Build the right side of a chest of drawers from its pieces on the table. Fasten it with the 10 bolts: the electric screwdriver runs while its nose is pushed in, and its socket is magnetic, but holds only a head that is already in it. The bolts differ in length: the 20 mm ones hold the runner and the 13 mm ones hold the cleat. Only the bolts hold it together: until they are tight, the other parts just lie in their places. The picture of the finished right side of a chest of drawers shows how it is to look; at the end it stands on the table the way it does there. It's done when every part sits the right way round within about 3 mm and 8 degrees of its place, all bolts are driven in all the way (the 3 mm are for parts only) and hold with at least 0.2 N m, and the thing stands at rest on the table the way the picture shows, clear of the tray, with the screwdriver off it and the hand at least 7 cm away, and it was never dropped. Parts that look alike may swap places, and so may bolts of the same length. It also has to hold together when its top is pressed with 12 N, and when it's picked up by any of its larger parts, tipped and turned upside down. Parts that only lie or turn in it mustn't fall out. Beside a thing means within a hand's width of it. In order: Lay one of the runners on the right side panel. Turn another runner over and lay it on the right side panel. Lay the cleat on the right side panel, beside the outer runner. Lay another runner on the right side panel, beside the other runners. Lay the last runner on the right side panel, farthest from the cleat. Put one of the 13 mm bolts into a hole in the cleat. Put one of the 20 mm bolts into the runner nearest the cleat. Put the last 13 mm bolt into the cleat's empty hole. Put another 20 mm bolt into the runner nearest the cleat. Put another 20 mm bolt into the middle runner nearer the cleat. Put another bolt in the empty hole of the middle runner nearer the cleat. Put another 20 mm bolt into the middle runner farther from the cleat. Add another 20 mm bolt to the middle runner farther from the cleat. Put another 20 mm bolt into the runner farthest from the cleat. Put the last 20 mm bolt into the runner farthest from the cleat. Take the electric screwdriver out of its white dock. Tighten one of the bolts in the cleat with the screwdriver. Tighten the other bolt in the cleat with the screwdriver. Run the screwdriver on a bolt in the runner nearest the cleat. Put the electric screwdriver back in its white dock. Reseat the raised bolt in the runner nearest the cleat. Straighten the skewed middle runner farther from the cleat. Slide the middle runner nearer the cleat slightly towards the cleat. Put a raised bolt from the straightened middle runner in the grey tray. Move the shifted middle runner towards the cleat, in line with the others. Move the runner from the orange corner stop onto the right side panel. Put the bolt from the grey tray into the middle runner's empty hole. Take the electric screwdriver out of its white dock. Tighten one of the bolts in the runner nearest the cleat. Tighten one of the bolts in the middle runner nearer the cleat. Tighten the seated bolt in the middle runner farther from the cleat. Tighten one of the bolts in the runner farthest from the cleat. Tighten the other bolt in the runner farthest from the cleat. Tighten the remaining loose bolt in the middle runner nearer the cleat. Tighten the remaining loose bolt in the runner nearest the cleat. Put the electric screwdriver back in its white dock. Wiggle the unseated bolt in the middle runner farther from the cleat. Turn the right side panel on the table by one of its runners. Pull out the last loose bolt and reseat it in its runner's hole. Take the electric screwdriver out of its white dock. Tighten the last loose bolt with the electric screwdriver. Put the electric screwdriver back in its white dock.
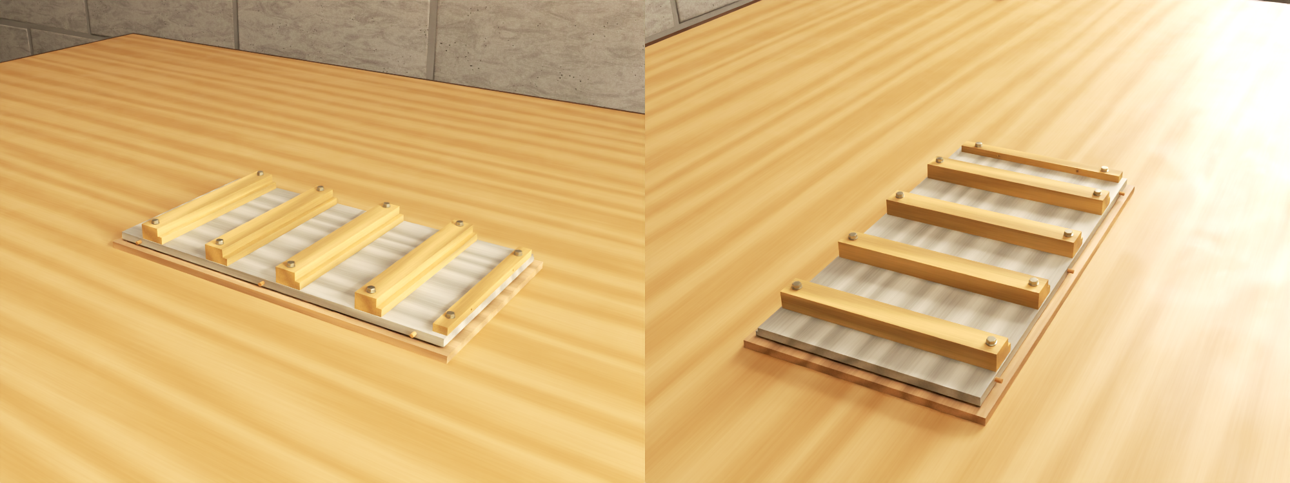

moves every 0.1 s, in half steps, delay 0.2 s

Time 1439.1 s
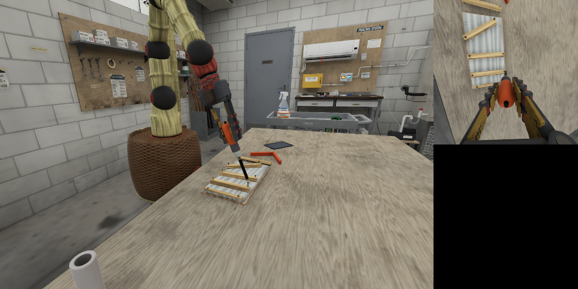C517 R509545409532594488582466454034e443413484

hold
R499496504
R499496502
hold
hold
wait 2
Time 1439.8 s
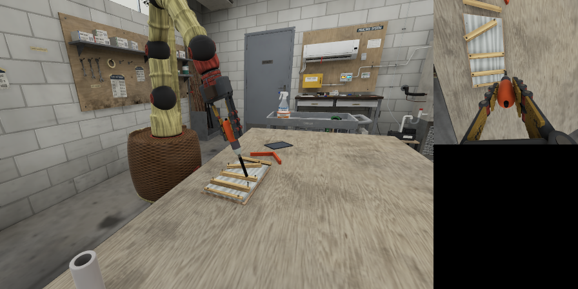C517 R509543409531594488582467454034e443412485

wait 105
R497490501
R498484499
R492478493500500500500
R484474481501500503500
R471472463500500504500
R459474446502500507500
R447478433501500509500
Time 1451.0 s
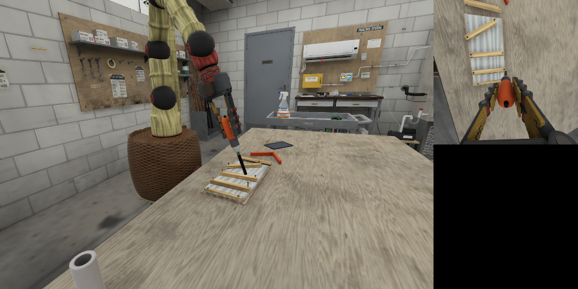C517 R508540407530595488583468454034e442412485

R439482423501500509500
R437484418500500511500
R438482416502500511500
R439482419502502511500
R438482421500502511500
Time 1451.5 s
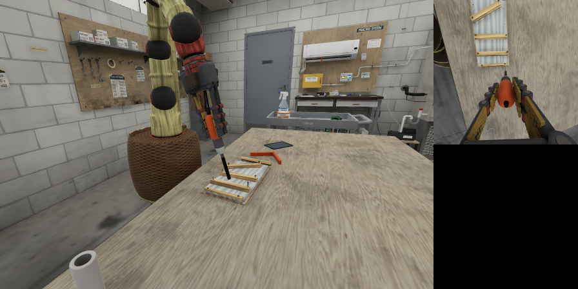C517 R494535389523597491585475454034e442413476

R436482422500500511500
R434482421500500511500
R436486420500500511500
R441488420500500511500
R441486420500500511500
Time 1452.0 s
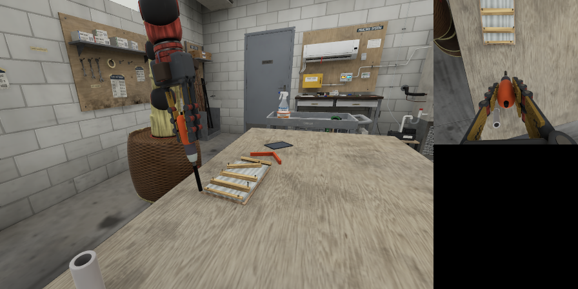C517 R477532367514599493587485453034e442418462

R439480419500500511500
R440480421500500511500
R440482421500500511500
R441486420499500508500
R441486418500500506500
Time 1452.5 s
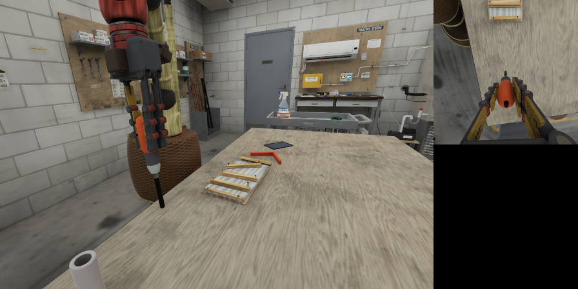C517 R461528345504600495588494453034e440426445

R442490422
R446494428
R453498444
R465498457497500501500
R476500474
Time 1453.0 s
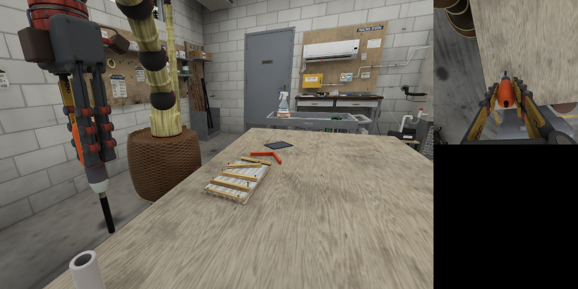C517 R445527321500600497588499453034e435442425

R485500488
R493498497
hold
hold
hold
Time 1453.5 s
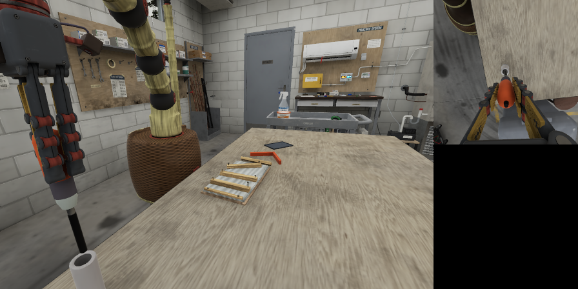C517 R440528315499600496588499452034e434445422

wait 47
R497496503
R497498503
R497504503
R497508503
R499514504
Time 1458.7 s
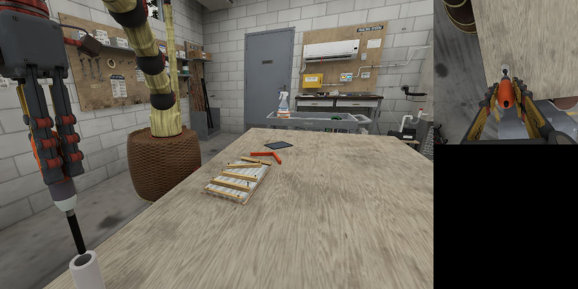C517 R440529315499600496588499452034e434445422

R499516504
R499522504
R499528504
R499536504
R499540504
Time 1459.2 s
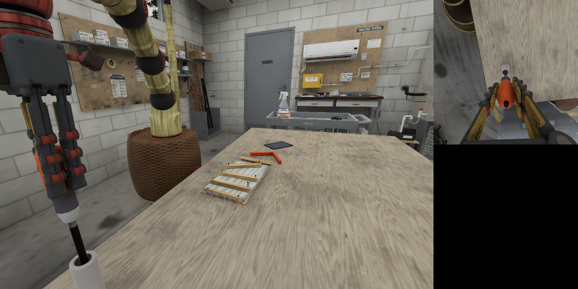C517 R440535315499600496588499452034e434446421

R499542504
R498542506
R499540504
R499534504
R501524503
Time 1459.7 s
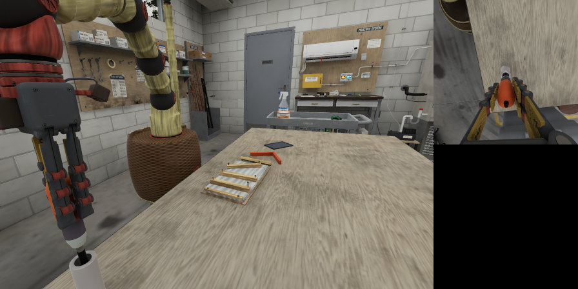C517 R440547316499600496588499452034e434449419

R500518504
R499512504
R499508504
R499506504
R499504504
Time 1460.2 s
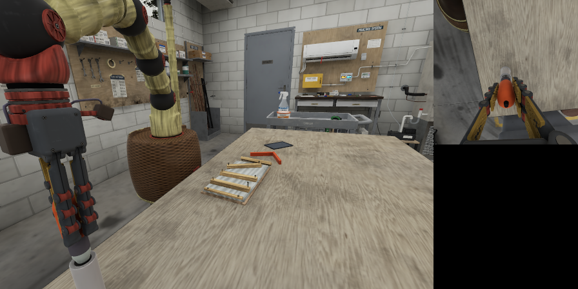C517 R440555315499600496588499452034e434452418

R499502504
R497500501
hold
hold
R499494504
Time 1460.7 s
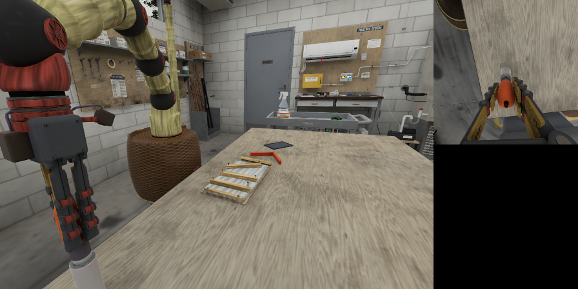C517 R440556315499600496588499452034e434452417

hold
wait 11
R499496504499500502522
hold
hold
hold
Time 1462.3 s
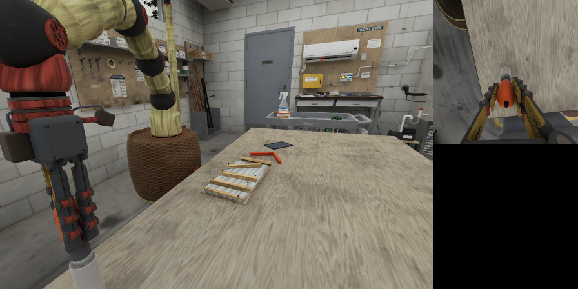C517 R440556315499600495588499452034e434452417

hold
hold
hold
hold
R499494502500500500510
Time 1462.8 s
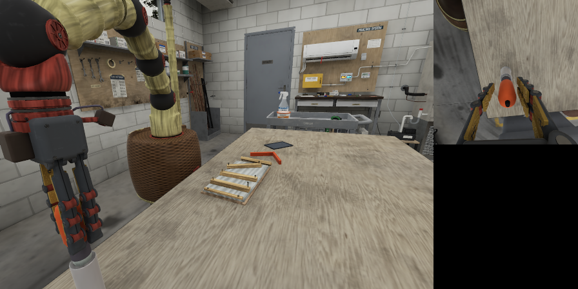C517 R439556315499600496588499452055e434452417

R499488504
R499480504500500500514
R499470504
R499458504
R499444502
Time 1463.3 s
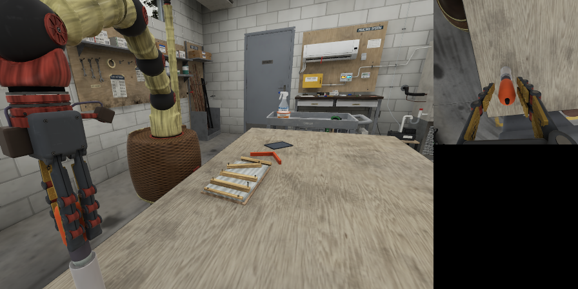C517 R439554315499600496588499452056e434452417

R500432500
R499424502
R499422504
R499430504
R499444504
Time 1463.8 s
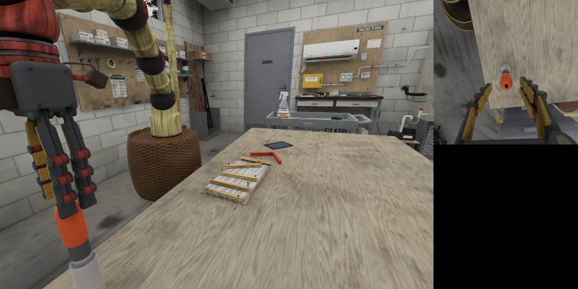C517 R440538315499600495588499453070e434448420

R499460502
R499474502
hold
hold
hold
